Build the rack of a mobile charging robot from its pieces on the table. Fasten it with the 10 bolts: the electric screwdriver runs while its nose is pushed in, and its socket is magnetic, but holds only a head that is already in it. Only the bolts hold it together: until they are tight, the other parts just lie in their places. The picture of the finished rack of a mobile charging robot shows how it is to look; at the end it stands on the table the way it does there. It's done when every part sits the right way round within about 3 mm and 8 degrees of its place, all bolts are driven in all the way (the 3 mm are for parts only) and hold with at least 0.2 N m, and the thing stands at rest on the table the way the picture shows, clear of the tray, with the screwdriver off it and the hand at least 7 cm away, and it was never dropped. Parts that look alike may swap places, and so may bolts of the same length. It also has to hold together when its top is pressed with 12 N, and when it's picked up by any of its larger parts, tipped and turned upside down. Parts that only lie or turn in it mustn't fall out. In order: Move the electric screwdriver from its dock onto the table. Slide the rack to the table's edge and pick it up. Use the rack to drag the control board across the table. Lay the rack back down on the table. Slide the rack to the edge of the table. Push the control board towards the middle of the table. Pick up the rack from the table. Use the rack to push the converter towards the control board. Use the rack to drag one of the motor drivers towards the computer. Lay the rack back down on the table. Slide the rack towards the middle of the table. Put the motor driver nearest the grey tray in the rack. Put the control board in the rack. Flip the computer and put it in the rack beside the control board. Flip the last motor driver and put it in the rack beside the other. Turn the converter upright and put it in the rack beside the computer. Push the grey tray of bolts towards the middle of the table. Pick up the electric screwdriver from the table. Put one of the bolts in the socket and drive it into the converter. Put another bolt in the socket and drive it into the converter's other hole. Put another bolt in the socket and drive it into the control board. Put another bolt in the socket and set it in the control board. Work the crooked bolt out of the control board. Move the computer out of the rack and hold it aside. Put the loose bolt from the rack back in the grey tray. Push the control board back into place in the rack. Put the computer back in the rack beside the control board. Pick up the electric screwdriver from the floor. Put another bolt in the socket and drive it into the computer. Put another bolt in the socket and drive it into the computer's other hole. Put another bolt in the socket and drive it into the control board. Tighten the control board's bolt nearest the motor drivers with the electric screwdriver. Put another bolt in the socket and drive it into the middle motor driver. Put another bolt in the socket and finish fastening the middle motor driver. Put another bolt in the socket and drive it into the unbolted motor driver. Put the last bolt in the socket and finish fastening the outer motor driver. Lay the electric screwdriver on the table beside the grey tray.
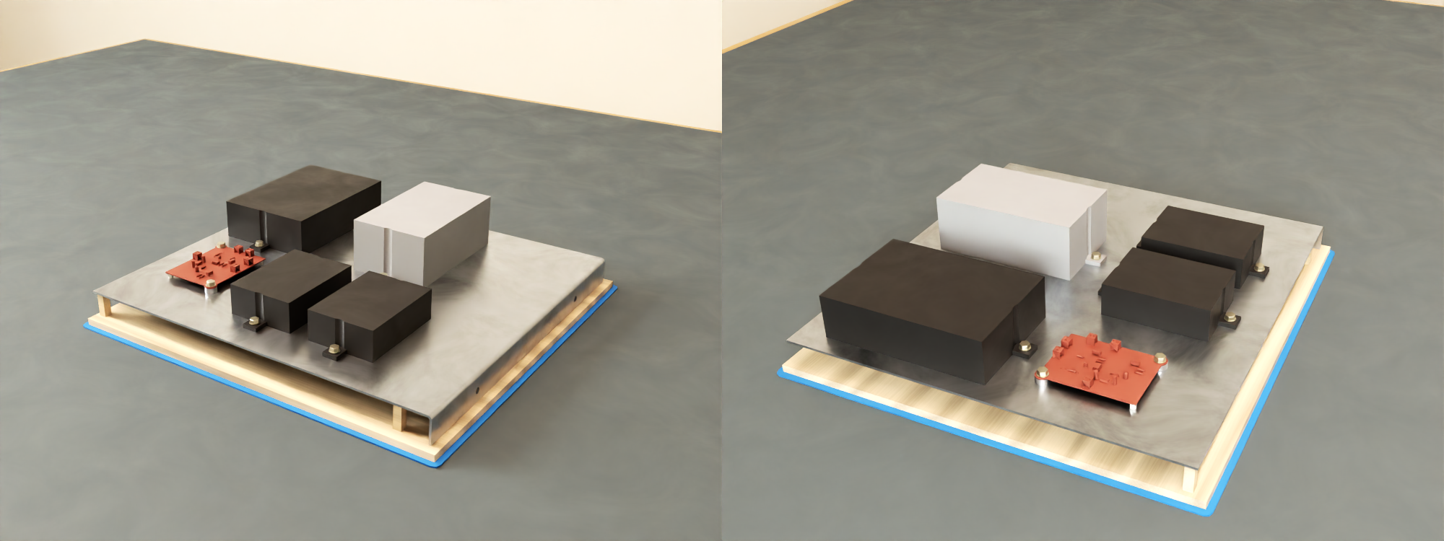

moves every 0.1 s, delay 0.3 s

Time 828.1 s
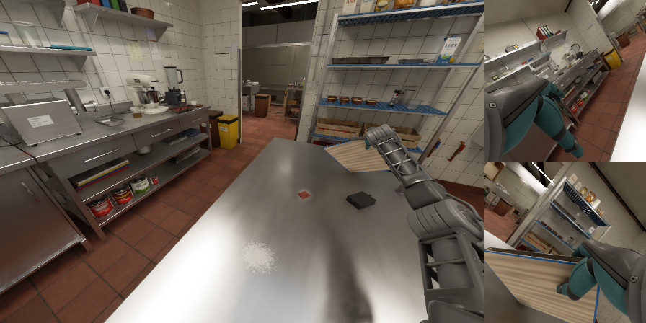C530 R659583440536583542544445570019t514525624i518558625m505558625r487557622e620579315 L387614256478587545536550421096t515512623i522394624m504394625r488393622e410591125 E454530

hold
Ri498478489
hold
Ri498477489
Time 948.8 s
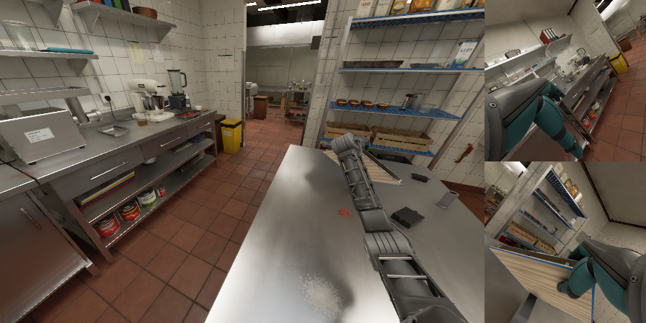C530 R632588422550582530564443551019t515529624i522563626m505562626r487560622e598611318 L382570258478587545535550421096t515512623i522394624m504394625r488393622e403560128 E454530

R478501487e496502503
R478501487
R478500488
R478500487
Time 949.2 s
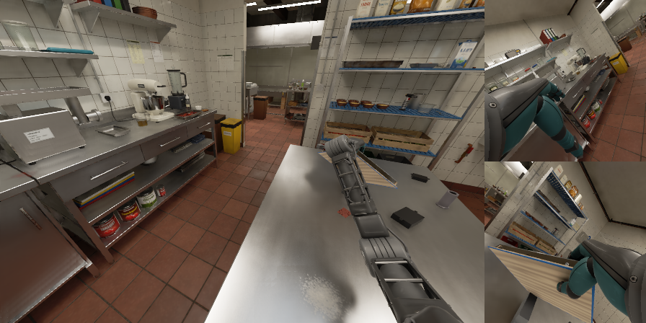C530 R623588417550582530564443551019t515529624i522563626m505562626r487560622e596616316 L382570258478587545535550421096t515512623i522394624m504394625r488393622e403560128 E454530

R478501487
R477499487m500481491
R478500489r502491497
R485501493m500481491
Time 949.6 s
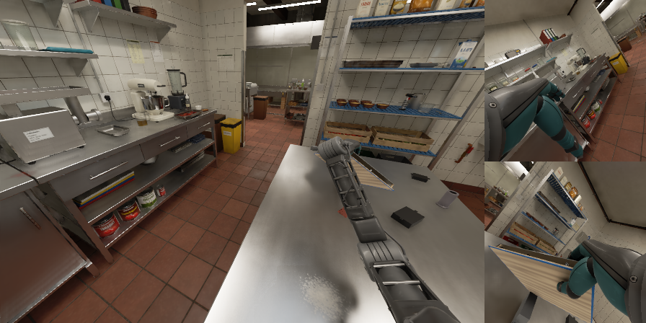C530 R619587408550581529564442551019t515529623i522564626m505563626r487561622e598617311 L384568256479587545534550421096t515512623i522394624m504394625r488393622e405559126 E454530

Rr501492497
Rm501483492 L500500500
R499498499t500537484m502488494r500496498
Rt503541482m502490496
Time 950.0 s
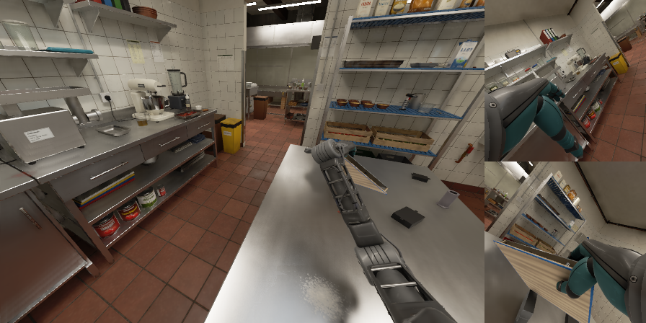C530 R612587405551581530564441550019t517529624i521565626m503562626r488559622e597619310 L384568256479587545534550421096t515512623i522394624m504394625r488393622e405559126 E454530

Ri498471484m502490495
Rm502489495
hold
Rm501488494
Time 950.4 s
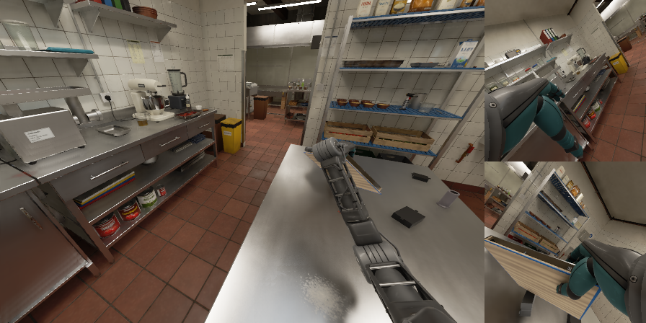C530 R611587404547584528566446552019t514524624i522559625m502558625r488557621e596618311 L384568256479587545534550421096t515512623i522394624m504394625r488393622e405559126 E454530

Rm501488494
Rr500496499
Rm502489495
Rm501489494
Rm501488494
Rr501495498
Rt505542482m502489495
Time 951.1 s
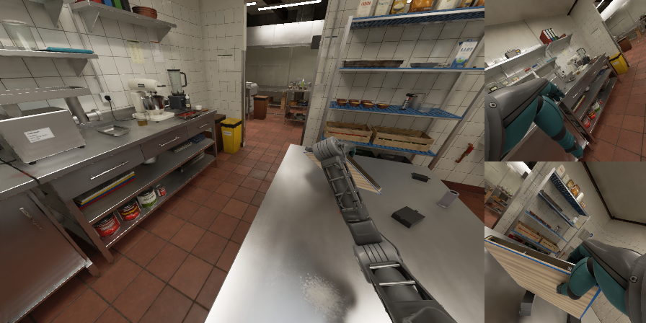C530 R611587404546584528566446552019t514525624i521559625m503558625r488557621e596618312 L384568256479587545534550421096t515512623i522394624m504394625r488393622e405559126 E454530

hold
Rr500496499
Rm501488494
hold
Rr500495498
Rt505542481m502489494
Rm502489495
hold
hold
Rm502489494
hold
Rm501488494r501496499
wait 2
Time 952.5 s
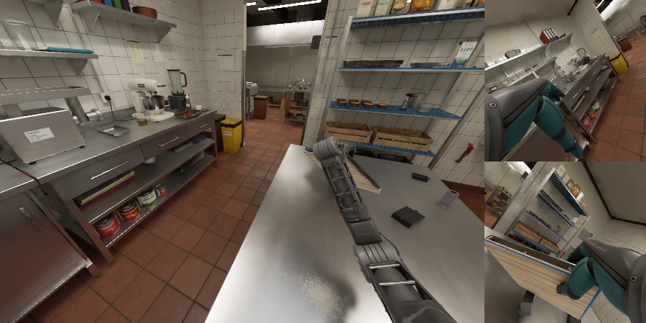C530 R611587404546584528566446552019t514525624i521559625m504558625r487557621e596618312 L384568256479587545534550421096t515512623i522394624m504394625r488393622e405559126 E454530

Rm502489495
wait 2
Rm501488494
Rr500495498
hold
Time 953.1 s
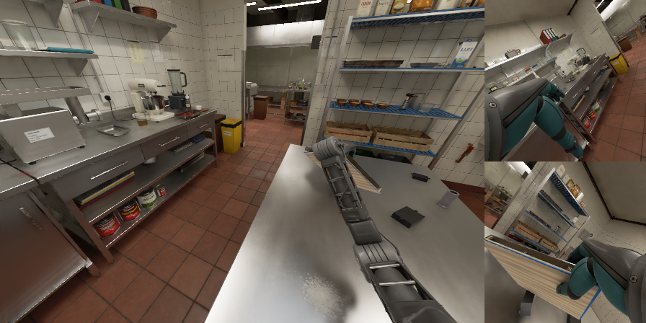C530 R611587404546584528566446552019t514525624i521559625m504559625r488557622e596618312 L384568256479587545534550421096t515512623i522394624m504394625r488393622e405559126 E454530

hold
hold
hold
hold
Rt506542481
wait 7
Rr501496499
hold
hold
hold
Rr500495498
hold
hold
hold
hold
Rm500489495
hold
Rm501489495
Rm502490495
hold
Rm501489495
hold
Rr501496499
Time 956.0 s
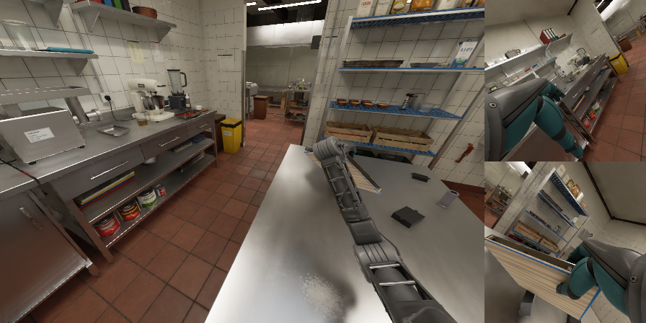C530 R611587404546584528566446552019t515525624i521559625m504558625r487557622e596618312 L384568256479587545534550421096t515512623i522394624m504394625r488393622e405559126 E454530

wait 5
Ri498471484
Rt505543480
hold
Rr500495498
Ri497472485
hold
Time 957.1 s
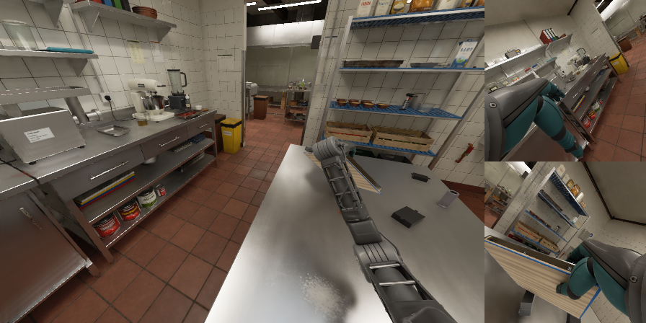C530 R611587404546584528566446552019t515525624i522559625m504559625r488557622e596618312 L384568256479587545534550421096t515512623i522394624m504394625r488393622e405559126 E454530

hold
Ri497471484
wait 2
Ri497472485
Rt506543480
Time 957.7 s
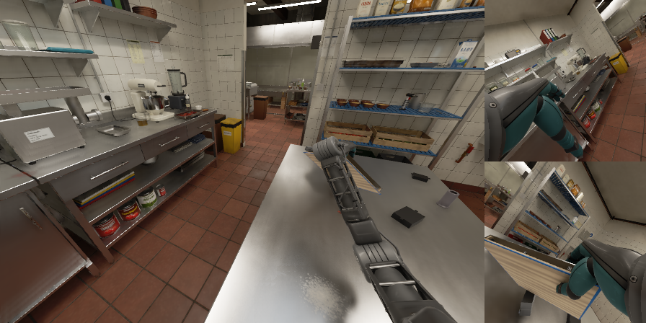C530 R611587404546584528566446552019t515525624i522559625m504558625r487557622e596618312 L384568256479587545534550421096t515512623i522394624m504394625r488393622e405559126 E454530

hold
Ri498471484
hold
hold
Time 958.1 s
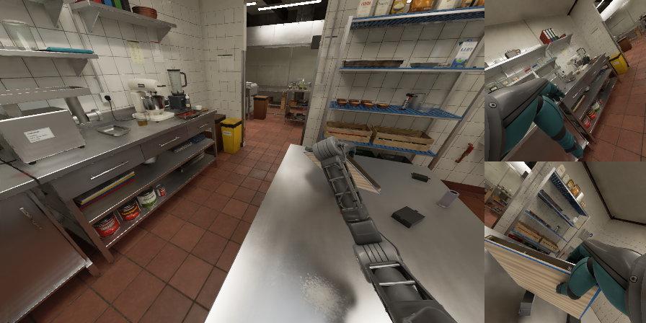C530 R611587404546584528566446552019t515525624i521559625m504558625r487557622e596618312 L384568256479587545534550421096t515512623i522394624m504394625r488393622e405559126 E454530

hold
hold
hold
Rm501490495
hold
hold
hold
hold
hold
hold
hold
hold
hold
hold
hold
hold
hold
hold
hold
hold
hold
Ri498471485
Rm500490496
hold
Ri497472485
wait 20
Rr500496499
hold
hold
Ri497471485r501495498
Rt505543479
hold
hold
hold
hold
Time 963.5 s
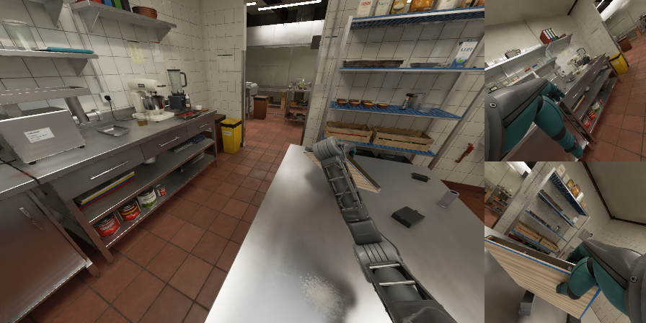C530 R611587404546584528566446552019t514525624i522559625m504559625r487557622e596618312 L384568256479587545534550421096t515512623i522394624m504394625r488393622e405559126 E454530

hold
hold
hold
hold
hold
hold
hold
hold
hold
hold
hold
hold
hold
hold
hold
Rm502490495
hold
hold
hold
Rm500490496
hold
hold
hold
hold
hold
hold
hold
hold
Rt506543479
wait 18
R500498500501500500500
R500499499502501498500
R500499499502501497500
R500498499503501496500t506544479i498472485
R501498500503500496500e505501497
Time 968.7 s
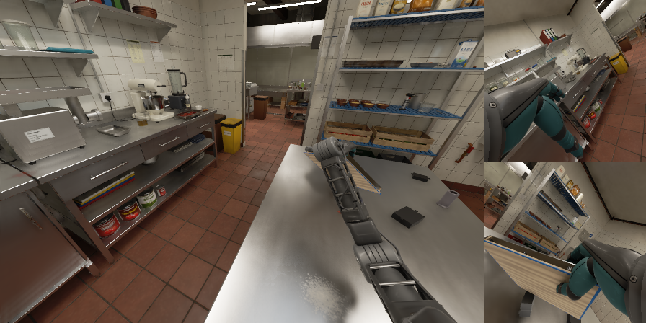C530 R611587404547583529566445552019t514525624i522559625m503558625r487557622e596618311 L384568256479587545534550421096t515512623i522394624m504394625r488393622e405559126 E454530

R501498500503500495500m501490495
R501498499503501495500r500495498
R500498499504501495500
R500498500504500495500
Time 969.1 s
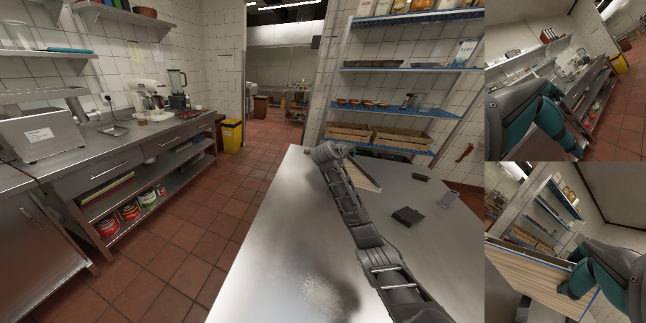C530 R611587404552579532563440549019t514525624i521559625m503559626r487558622e597620310 L384568256479587545534550421096t515512623i522394624m504394625r488393622e405559126 E454530

R501497500504500495500m501489495
R502496499503500495500t508543480r501493497
R503495498504500495500
R504494498504500494500m501488494r501492497
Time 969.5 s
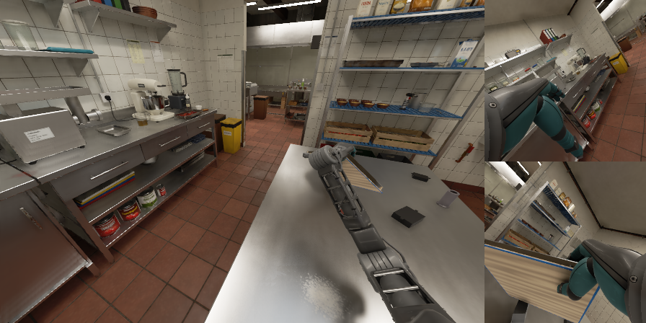C530 R612587404557574535559434546019t513525624i521559625m504559626r486559623e599621308 L384568256479587545534550421096t515512623i522394624m504394625r488393622e405559126 E454530

R503494498504500494500
R503494498504500494500t509542480
R504494498504500494500r502490496
R504494499503500494500
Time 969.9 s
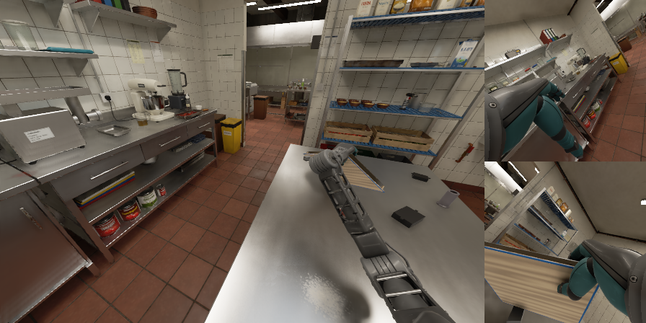C530 R613586403561569538554428544019t513526624i521559625m504560626r486560623e600623306 L384568256479587545534550421096t515512623i522394624m504394625r488393622e405559126 E454530

R505494499503500495500
R505493499
R505492499502500497500
R505492499501500497500
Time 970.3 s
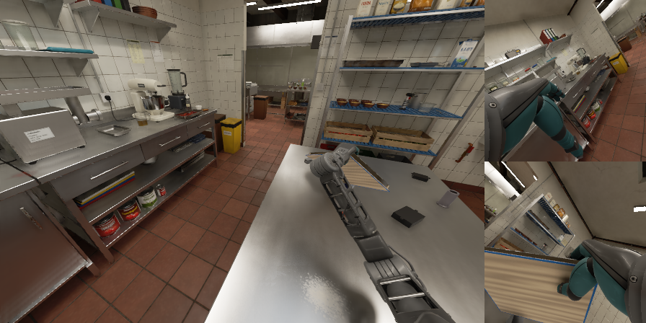C530 R614585402565564541549424542019t513526623i521559625m505560626r487560623e602624304 L384568256479587545534550421096t515512623i522394624m504394625r488393622e405559126 E454530

R505491499501500497500t509542480
R505492499501499497500
R505492499
R503494499t509542481
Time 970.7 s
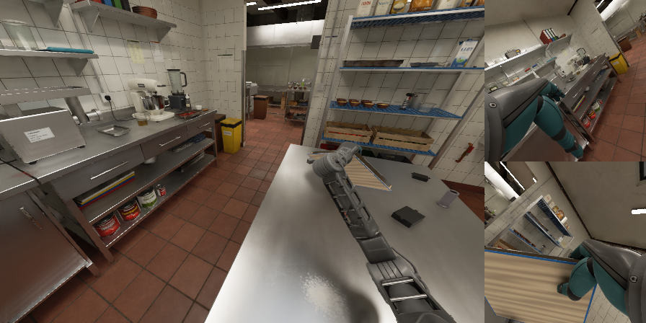C530 R616583402566563541547423542019t514526623i521559625m505560626r487560623e603624303 L384568256479587545534550421096t515512623i522394624m504394625r488393622e405559126 E454530

hold
hold
hold
hold
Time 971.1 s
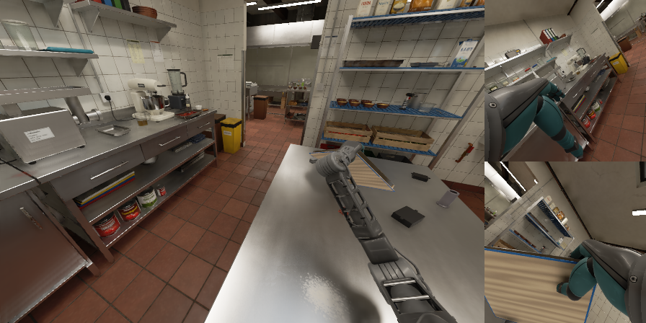C530 R618582401566563542546423543019t515526623i521560626m505560626r487560623e604624302 L384568256479587545534550421096t515512623i522394624m504394625r488393622e405559126 E454530

hold
Rt507541481
hold
Rr501490496
hold
R504493502501499497500
R509487503500496497500m500488493e507495499
R513481504499494497500
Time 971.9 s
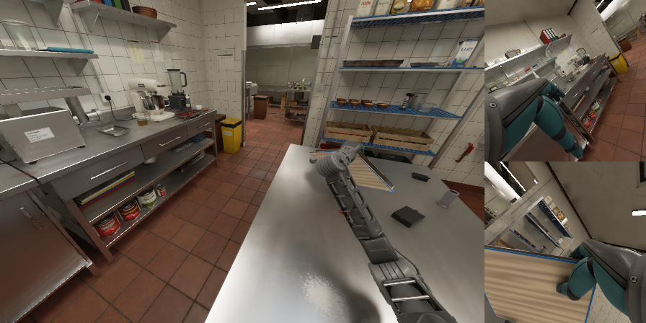C530 R618582401566563542546423543019t515526623i521560626m505559626r487559623e604624302 L384568256479587545534550421096t515512623i522394624m504394625r488393622e405559126 E454530

R515478504498493497500
R516479506498493497500t506542481
R516481507498493498500
R518484507499493498500
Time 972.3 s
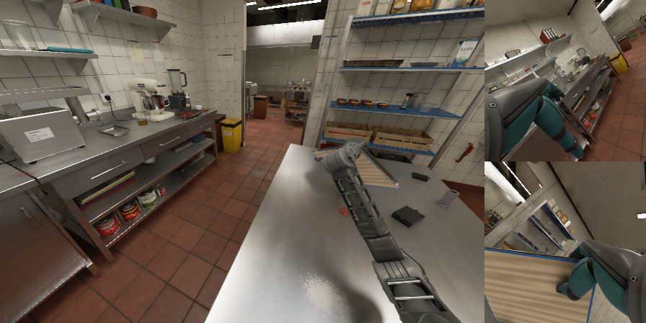C530 R622578402564563544542423548019t516526623i521560626m504559626r486558623e606623302 L384568256479587545534550420096t515512623i522394624m504394625r488393622e405559126 E454530

R520487508499493498500
R522490509499493498500
R523492510499494498500
R524494510499494498500
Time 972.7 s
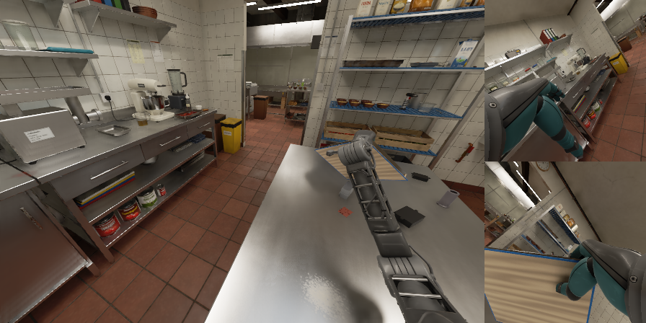C530 R629572405560565546536426557019t516525623i521560626m504559626r486558623e608619303 L384568256479587545534550421096t515512623i522394624m504394625r488393622e405559126 E454530

R524495510499494499500t505542481
R524495510500494499500e507492499
R524495510500494498500r502491496
R524495510499494498500
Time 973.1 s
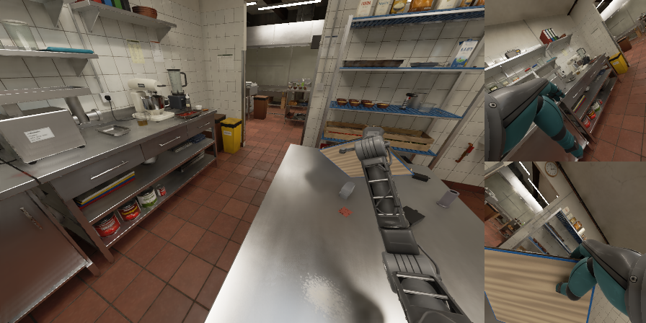C530 R638571408556567549530429563019t516525623i521560626m504559626r486558623e610617303 L384568256479587545534550421096t515512623i522394624m504394625r488393622e405559126 E454530

R524496510499494499500
R523498510499494499500t504541482
R523501509500494499500
R522504508500495499500
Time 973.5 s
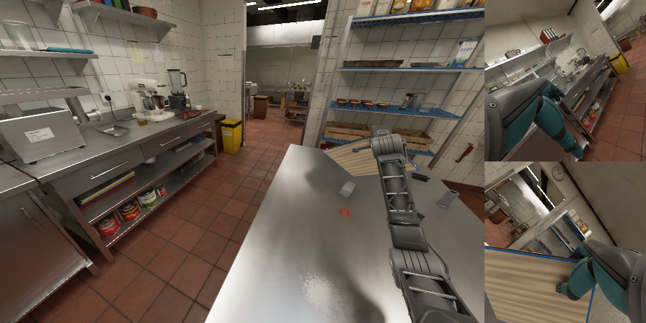C530 R645572417552569551524431568019t516525623i521560626m504559626r487558623e610615307 L382569258478587545535550421096t515512623i522394624m504394625r488393622e404560129 E454530

R521507508500496499500
R520510507501497499500
R519511506501497499500
R517513505500497500500i499472485
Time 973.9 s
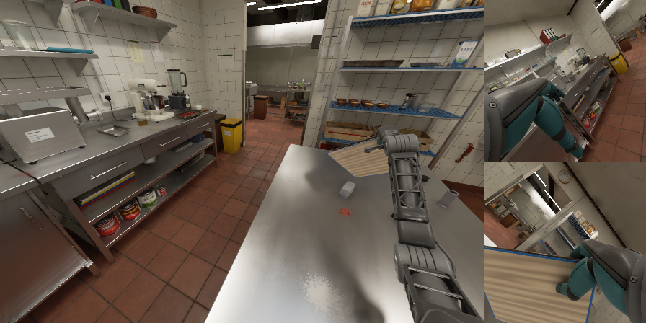C530 R654575420547571552519434572019t516525623i521560626m504559626r487558623e612611308 L382569258478587545535550421096t515512623i522394624m504394625r488393622e404560129 E454530

R515515505499498500500t503542481
R513516505498499500500
R509515503498500500500
R505511502499500500500t503541482r501490496
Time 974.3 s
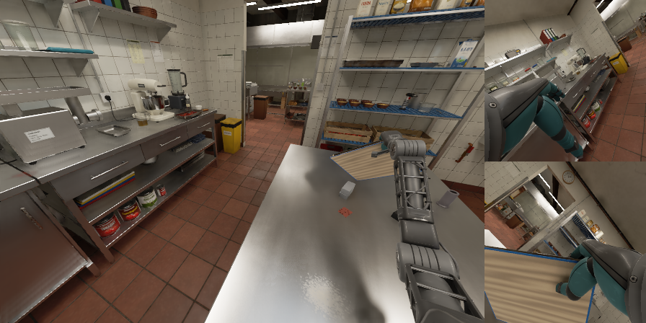C530 R661581423544573553517436575019t516525623i521560626m504559626r487558623e613610308 L382569258478587545535550421096t515512623i522394624m504394625r488393622e404560129 E454530

R503512502
Rr501490495
hold
hold
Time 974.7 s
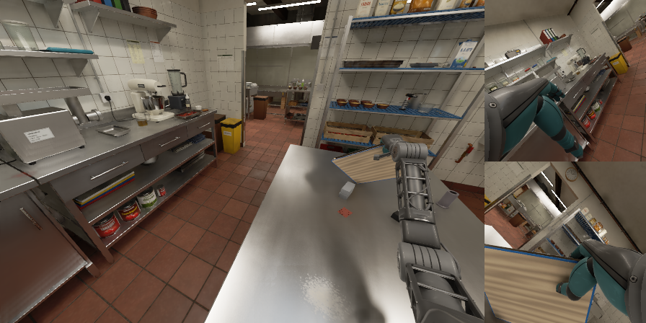C530 R664585423544574551516438577019t515525623i520560625m504559626r487558623e613610307 L382569258478587545535550421096t515512623i522394624m504394625r488393622e403560128 E454530

Rt503541482
hold
hold
hold
hold
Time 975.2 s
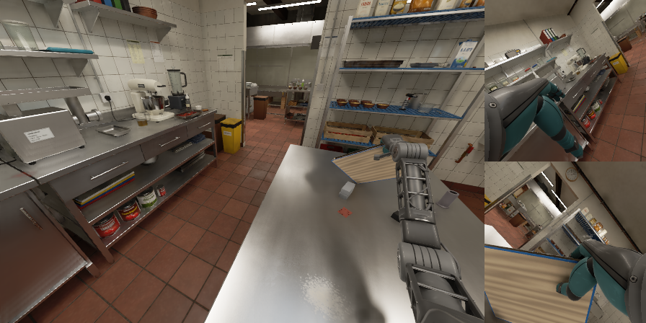C530 R664585423544574551516438577019t515526623i520560625m504559626r486558623e613610307 L382569258478587545535550421096t515512623i522394624m504394625r488393622e403560128 E454530

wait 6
Rt503541482
hold
hold
hold
hold
hold
Rr502489495
hold
hold
hold
hold
Rt502540482
hold
hold
Rt503541483
hold
hold
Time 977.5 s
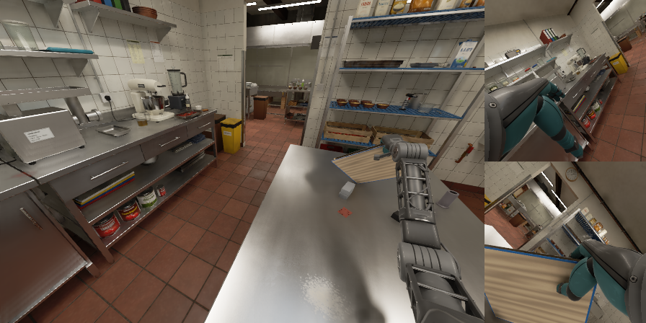C530 R664585423544574551516438577019t514525623i520559625m504559625r486558623e613610307 L382569258478587545535550421096t515512623i522394624m504394625r488393622e404560129 E454530

hold
Ri499473486
hold
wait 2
Rr502488494
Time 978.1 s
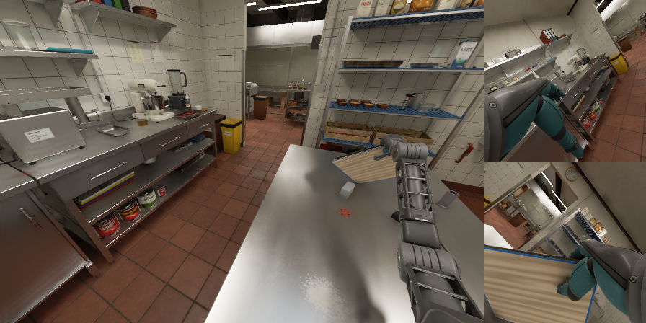C530 R664585423544574551516438576019t514525623i521559625m504559625r486558623e613610307 L382569258478587545535550421096t515512623i522394624m504394625r488393622e404560129 E454530

hold
Rm500489495
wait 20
Rt504541483
hold
hold
hold
hold
hold
hold
hold
hold
hold
hold
hold
Rr502487494
hold
hold
hold
hold
hold
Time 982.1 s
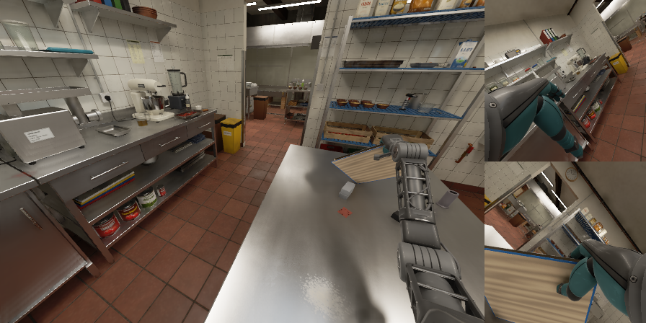C530 R664585423544574551516438576019t514525623i522559625m504559625r486558622e613610307 L382569258478587545535550421096t515512623i522394624m504394625r488393622e404560129 E454530

hold
hold
Rr503487493
hold
hold
Rt504541483r501488494
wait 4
Rt505541483
hold
hold
hold
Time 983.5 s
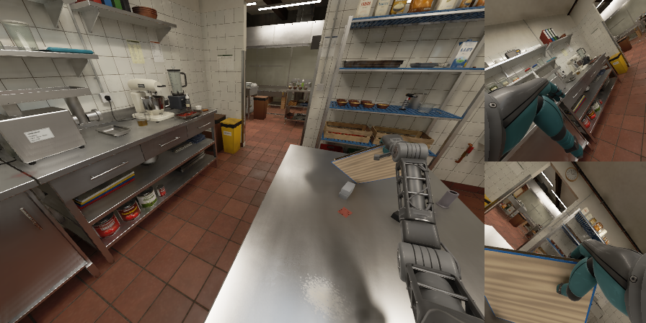C530 R664585423544574551516438577019t514525623i522559625m504559625r487558622e613610307 L382569258478587545535550421096t515512623i522394624m504394625r488393622e404560129 E454530

Rt504541483
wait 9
Rm501488494
hold
hold
hold
hold
hold
Ri498473486
hold
hold
Rr502488494
hold
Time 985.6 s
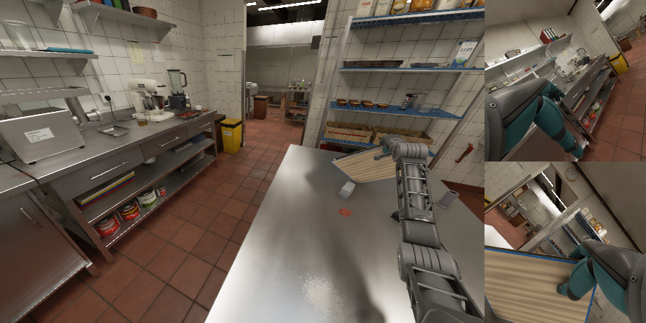C530 R664585423544574551516438577019t515525623i521559625m504559625r487558622e613610307 L382569258478587545535550421096t515512623i522394624m504394625r488393622e404560129 E454530

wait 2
Rt504540484i499474487
R502511503498499502500t503533489i499478490m500491496r502489494
R502510503496499506500t501525493i499482492m500494497r502490495
R503511503495498508500t500518496i497487495m500496498r501493496
R503511503495498508500t502514498i495492497m501499500r500496498
R503511503495498509500t503512498i499495498m501500500r500498499
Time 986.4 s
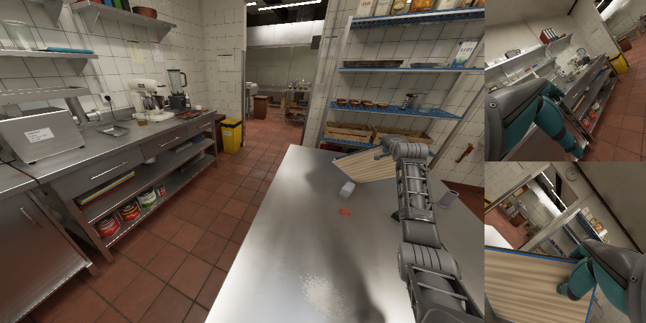C530 R664585423543575551516438577019t515524624i523559625m504558625r487558622e613609307 L382569258478587545535550421096t515512623i522394624m504394625r488393622e404560129 E454530

R502511503495498509500t502510499i499496499m500501501r501500500
R502511503494498509500t502508499i500497499m500501500r500501500
R502510502494498509500t502507499i500498499
R502510502496498507500t502506499i500498499m500499499r499501501
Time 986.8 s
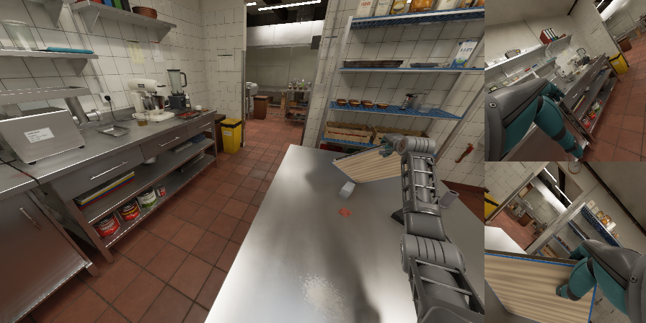C530 R665585423533582547521445581021t514522624i521557625m504558625r488557620e614603310 L382569258478587545535550421096t515512623i522394624m504394625r488393622e403560128 E454530

R501511502r500502501
R501512502i500499500r500501501
R500512502t500505499
R500512503
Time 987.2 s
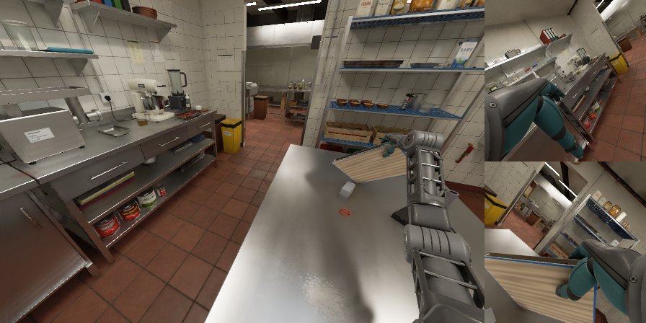C530 R665585424523588543524452585022t514522624i521558625m504559625r487558621e615597311 L382569258478587545535550421096t515512623i522394624m504394625r488393622e404560128 E454530

R500511503t500505500m500501500r500499500
R501511503
R501513502
R501514502
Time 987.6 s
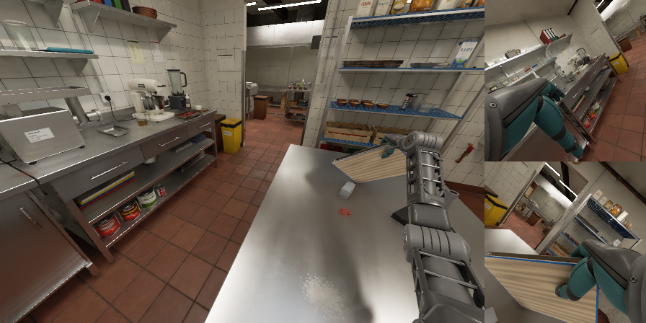C530 R665587425522588543524453585022t515521624i521558625m504558625r488559622e615597311 L382569258478587545535550421096t515512623i522394624m504394625r488393622e404560129 E454530

R501515502m500499500r500499500
R501515503
hold
hold
